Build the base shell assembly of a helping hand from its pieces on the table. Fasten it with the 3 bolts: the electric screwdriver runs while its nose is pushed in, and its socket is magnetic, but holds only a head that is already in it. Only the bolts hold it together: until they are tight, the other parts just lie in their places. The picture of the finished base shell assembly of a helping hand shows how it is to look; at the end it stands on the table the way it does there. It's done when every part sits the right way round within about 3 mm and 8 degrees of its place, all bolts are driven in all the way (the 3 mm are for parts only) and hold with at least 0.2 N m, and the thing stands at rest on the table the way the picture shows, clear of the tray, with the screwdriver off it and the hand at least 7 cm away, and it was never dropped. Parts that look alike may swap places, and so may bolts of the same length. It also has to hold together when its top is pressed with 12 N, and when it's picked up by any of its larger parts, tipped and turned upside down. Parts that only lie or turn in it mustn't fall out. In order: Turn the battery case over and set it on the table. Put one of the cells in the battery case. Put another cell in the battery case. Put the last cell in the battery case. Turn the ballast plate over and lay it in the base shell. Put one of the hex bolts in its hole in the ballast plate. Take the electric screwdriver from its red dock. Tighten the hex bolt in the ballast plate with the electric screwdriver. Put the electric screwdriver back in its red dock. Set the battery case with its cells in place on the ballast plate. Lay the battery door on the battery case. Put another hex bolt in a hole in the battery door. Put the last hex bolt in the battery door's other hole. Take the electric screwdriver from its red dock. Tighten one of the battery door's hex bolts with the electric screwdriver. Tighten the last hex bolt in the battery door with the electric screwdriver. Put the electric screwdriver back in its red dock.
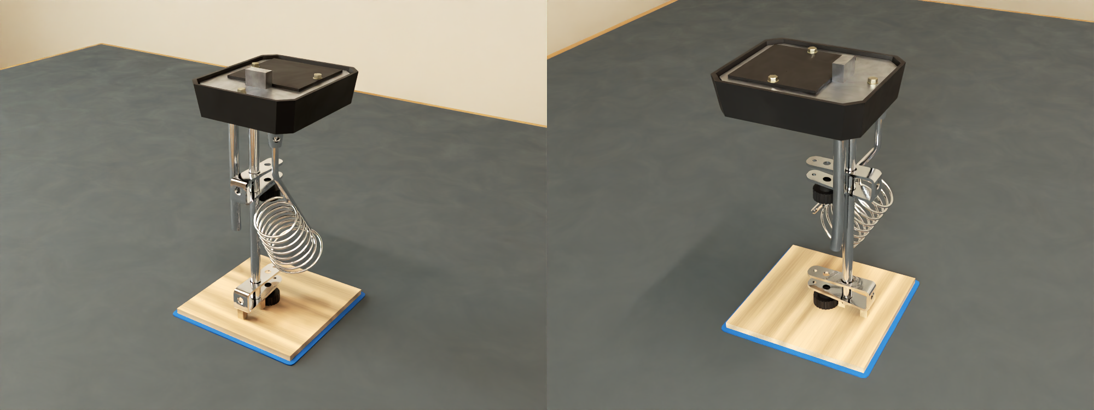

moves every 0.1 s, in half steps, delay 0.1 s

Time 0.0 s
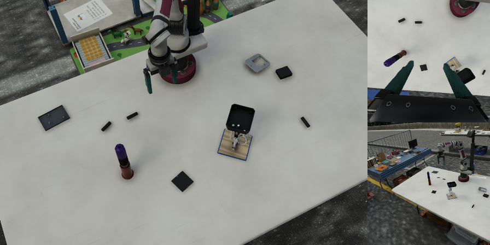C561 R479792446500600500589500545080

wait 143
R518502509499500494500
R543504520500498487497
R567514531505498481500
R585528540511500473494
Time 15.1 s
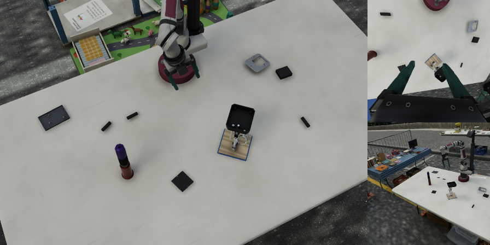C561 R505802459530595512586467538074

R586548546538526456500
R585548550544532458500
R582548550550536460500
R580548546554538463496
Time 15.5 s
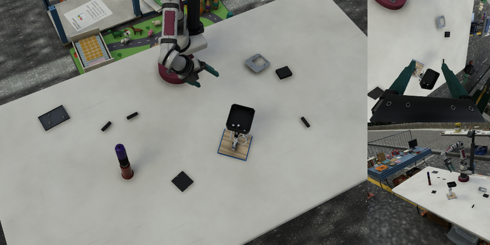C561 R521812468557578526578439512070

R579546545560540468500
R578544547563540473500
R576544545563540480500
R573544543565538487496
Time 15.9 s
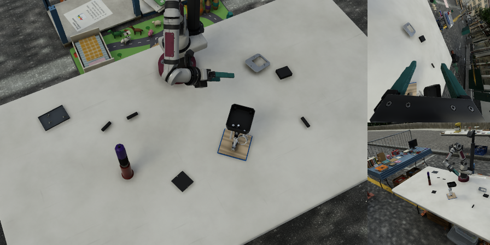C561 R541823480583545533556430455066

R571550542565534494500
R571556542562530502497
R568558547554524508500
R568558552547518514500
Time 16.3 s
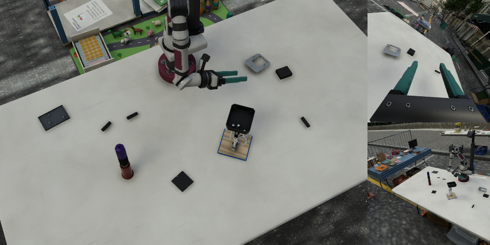C561 R557834489592528529539460417059

R570558556538514516500
R569560558528508519500
R569558558521504521500
R572556557515500519503
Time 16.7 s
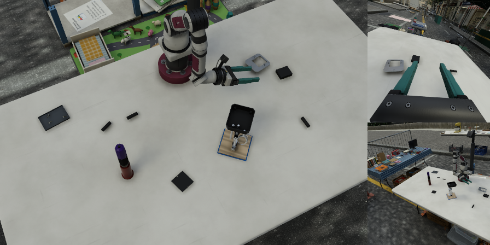C561 R572847501590532530535487407059

R572552560511498516500
R572550560506496515496
R569546558503494512500
R563542556501494508500
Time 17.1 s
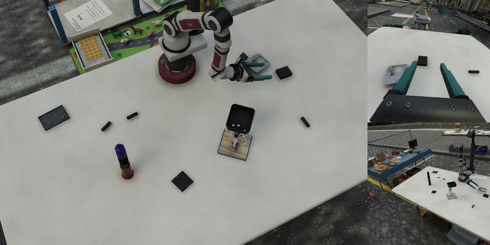C561 R586857513586539534537498407062

R552536547499496504500
R539528535499498502500
R525516519
R510506507
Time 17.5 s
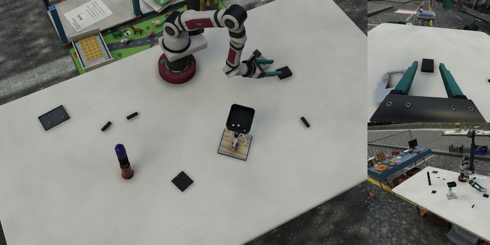C561 R599865524583542537541500409057

R502500501500500500500
R500500500
hold
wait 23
R503506500
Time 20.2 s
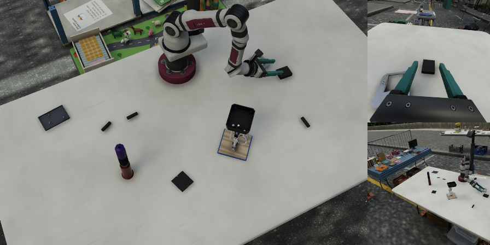C561 R599866524583542537541500409057

R509528502
R515546504500502500500
R519550505
R521544506500502500500
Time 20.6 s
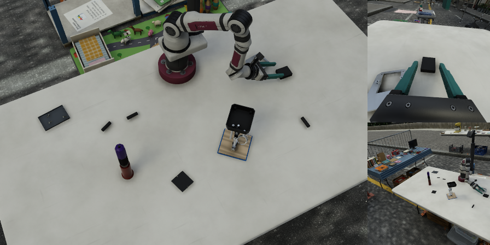C561 R602873525583542536540500408057

R520530507
R516514509500502503500
R508506506
hold
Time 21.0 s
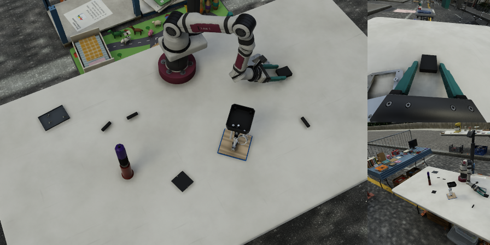C561 R606878526583543536539501408057

hold
R501500498498500499460
R501500498498500499460
R500500500500500500460
hold
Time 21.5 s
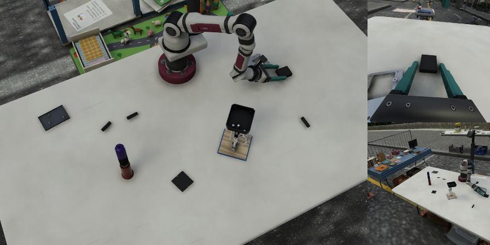C561 R606878526583543535539500408057

R500500500500500500460
R500500500500500500490
R500500500500500500490
R500500500500500500490
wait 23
R497486500502500501500
R493462500503500502500
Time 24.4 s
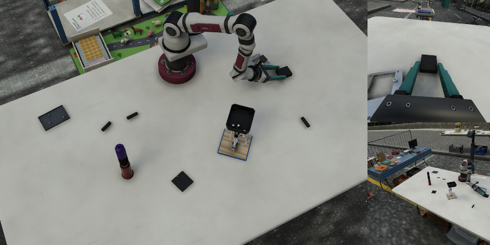C561 R606878526583543535539500408047

R472450491514504505500
R440452477528510509500
R420456464540514513500
R418458452546516512500
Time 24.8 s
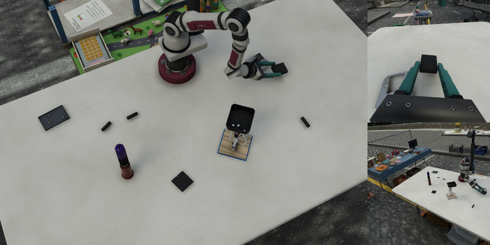C561 R596868523583542536533515407047

R423458446548516509500
R424460442550516508500
R425460440547516508500
R428456440544512506500
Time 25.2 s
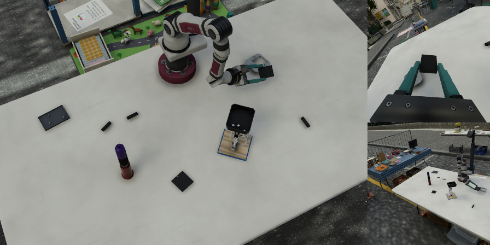C561 R579859511585535540519549415047

R429454438538506506500
R429458438531498509500
R429462438525492514500
R427468441515484519500
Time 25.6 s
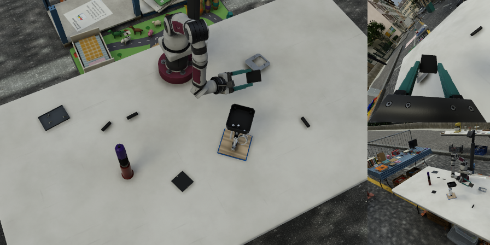C561 R562848495583530547512572432047

R422474441507480528500
R417480437498476539500
R413486433492476550500
R409490431491480558500
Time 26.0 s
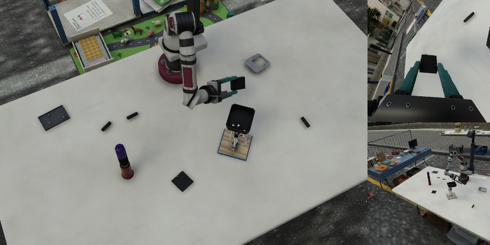C561 R544843482564551558503574433047

R405496430490486566500
R404502432489490570500
R404506434489496574500
R406512436490502576500
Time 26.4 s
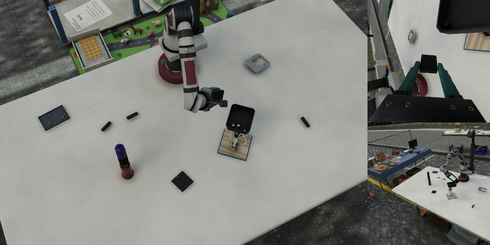C561 R526843469532575558477565428047

R405520440492506577500
R401530445493508575500
R405544450494508574500
R410560454495508572500
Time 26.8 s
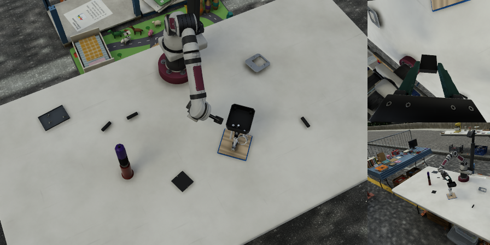C561 R505848456491584553443539427047

R424570462496504568500
R439576471497498560500
R456574479498494546500
R473564487497494530500
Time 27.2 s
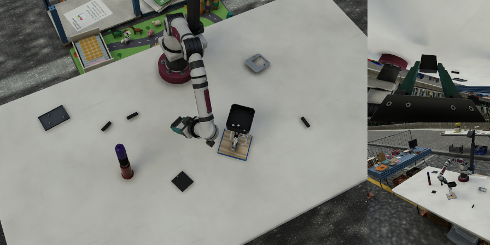C561 R489864448452570552431506428047

R486550492497496518500
R495536496
R506526495497500498500
R517518488492500491500
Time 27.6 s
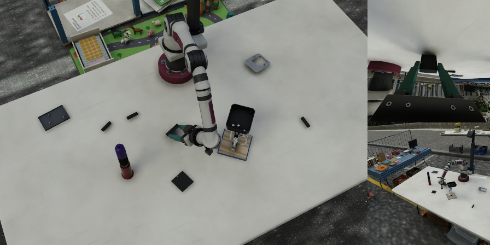C561 R488872447446567551431500427047

R522516481485500483500
R524520478478500476500
R522522481472500471500
R518522483468500466500
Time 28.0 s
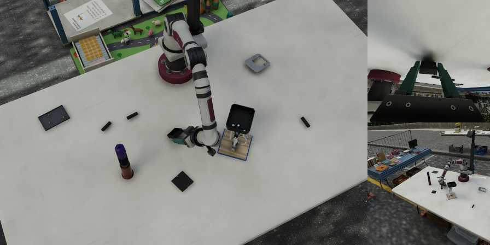C561 R493877443457581539432499427048

R514520485467502465500
R510520490468502466500
R508518493471500468500
R506514495475500471500
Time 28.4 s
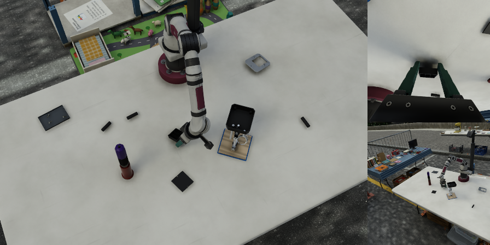C561 R495881441480596519431500427047

R504508495478500476500
R500506497483500482500
R498506499488500489500
R498504499493500492500
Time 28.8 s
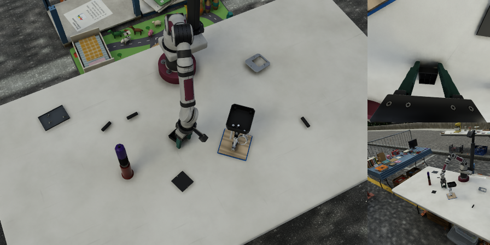C561 R496882440494600506431500428048

hold
hold
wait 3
R497504500500498500514
R497504500500498500510
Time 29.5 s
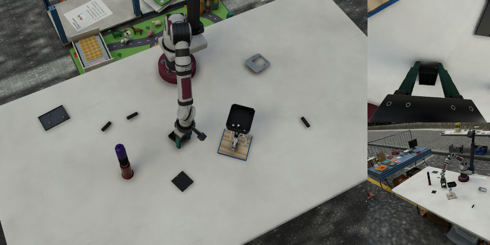C561 R496882440495600505431500428047

hold
hold
R500500500
hold
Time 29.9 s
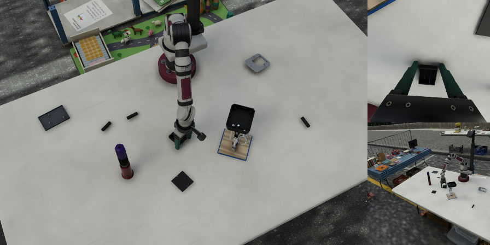C561 R496882440495600504432500427057

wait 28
R500498500
R498480503
R491458508
R469450517500504500500
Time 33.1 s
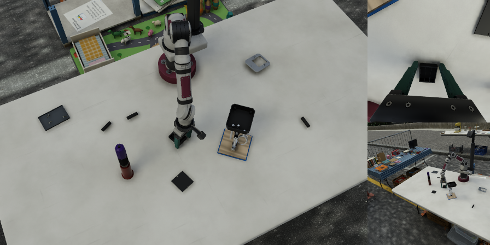C561 R495879440495600504432500427057

R446452532501506498500
R430460539500506497500
R420468545498506499504
R420474549500506500500
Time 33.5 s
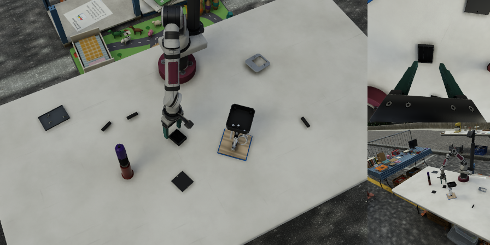C561 R483870447497600503429500430057

R420480552501506498500
R422482553500506500500
R424484553500508500500
R424486553500512500500
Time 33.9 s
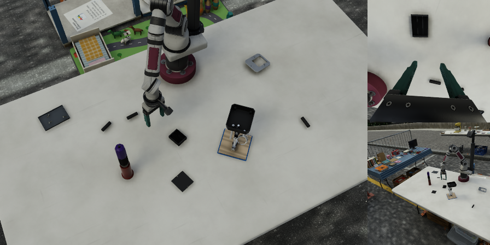C561 R466865458499600502426501433061

R423488552499512502500
R424496550499514502503
R431506548500516503500
R446516537500512503500
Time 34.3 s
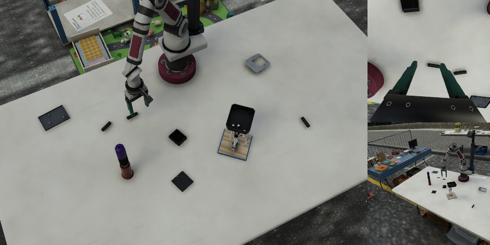C561 R448864470501600500418500442064

R466524522500508503494
R483518509
hold
R499502502502500501500
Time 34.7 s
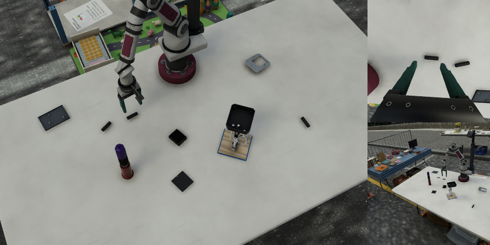C561 R443867473500600500416500445058

hold
hold
hold
hold
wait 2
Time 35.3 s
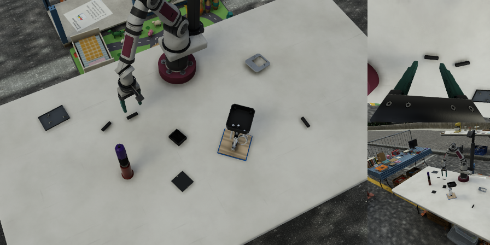C561 R443867473500600500416500445058

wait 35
R498504499
R496526492500502500500
R494546488
R493550490
R494544495
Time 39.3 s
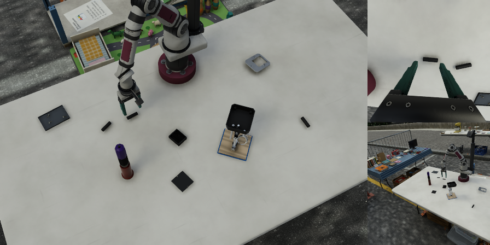C561 R442874471500600501416500446058

R496532499
R500520500
R500510500
R499504502
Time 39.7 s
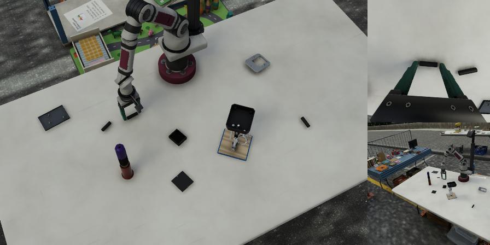C561 R442880471500600500416500446058

R499502502
hold
hold
R501500498500500500460
R500500500500500500460
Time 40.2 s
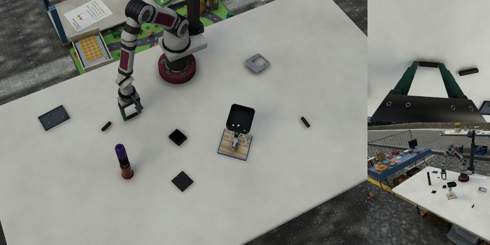C561 R442881471500600500416500446058

R500500500500500500460
R500500500500500500460
R500500500500500500490
R500500500500500500490
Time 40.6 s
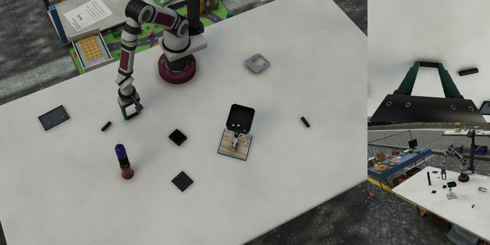C561 R442881471500600500416500446049

R500500500500502500490
hold
R500500500500500500500
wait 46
R504488498500496500500
R509464494500488500500
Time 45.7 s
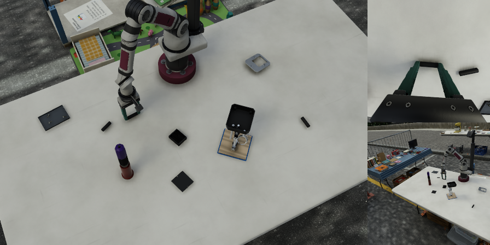C561 R442881471500600500416500447049

R523452483500472500500
R544462466501448498500
R558474454501432498500
R562480455500426497500
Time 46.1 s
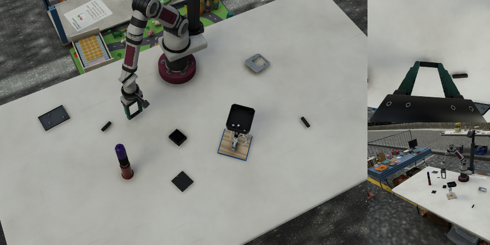C561 R447873467499600500430500429049

R561482456500424497500
R562486459500424497500
R562492462500424497500
R560494458500424497500
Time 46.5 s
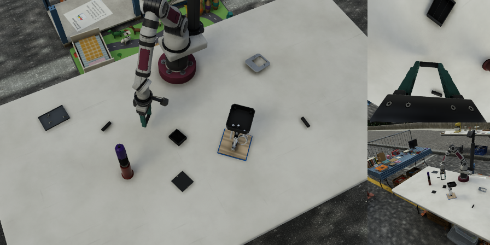C561 R462868457499600501485500401049

R560496458500424497500
R562500455500426497500
R564502453497428498500
R564506456497430498500
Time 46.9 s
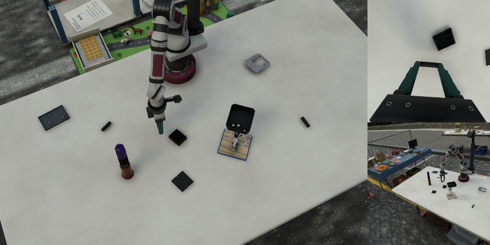C561 R475868448499600501540501408049

R558514461500440497500
R542524472500460497500
R526524482498476499500
R513514493
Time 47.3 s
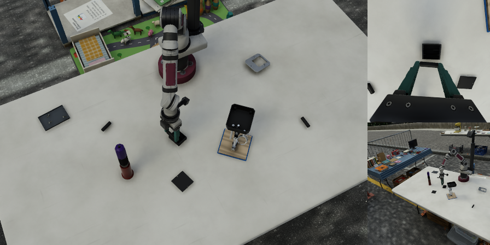C561 R486871441499600500571500430049

hold
hold
hold
hold
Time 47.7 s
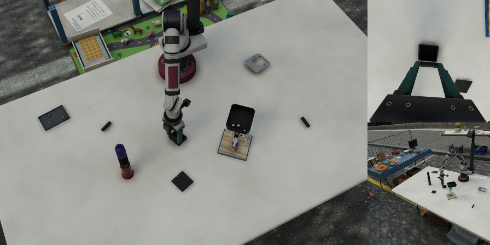C561 R487873440500600500573500431049

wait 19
R502504504503500502500
R503512512508500506500
R503518515508502509500
R503522510
R503516502502500501500
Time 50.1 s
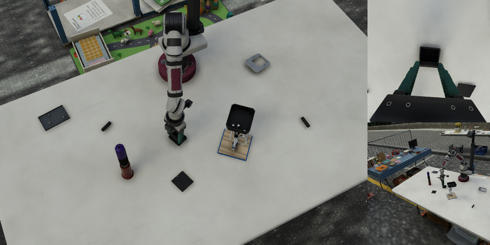C561 R487875442495600504572506431049

R504508498
R504504495498500496500
R502502497495500494500
R500504500494500495500
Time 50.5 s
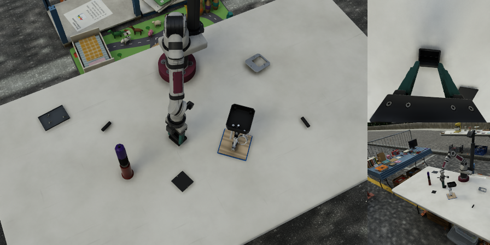C561 R488877442497600504572505431049

R502504501494500495500
R500504503
R499504502
R498502499498500499500
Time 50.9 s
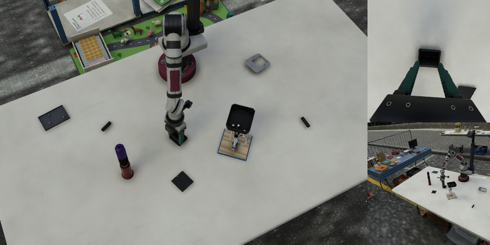C561 R488878442499600500573501431049

hold
hold
hold
hold
R500500500500500500514
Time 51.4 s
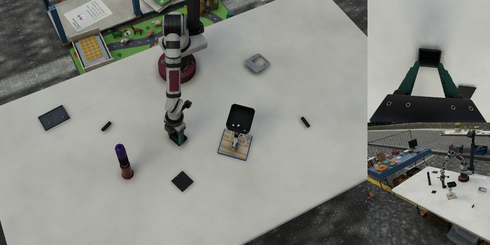C561 R488878442500600499573500431049

R500500500500500500505
hold
hold
hold
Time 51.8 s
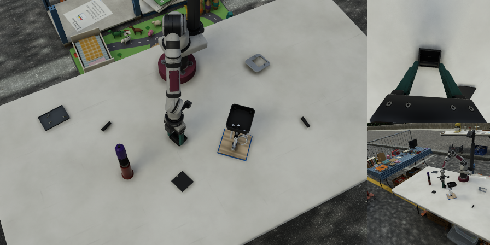C561 R488878442500600499573500431054

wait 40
R499490502500502500500
R493468502500504500500
R475452506500512500504
R445452513503530500500
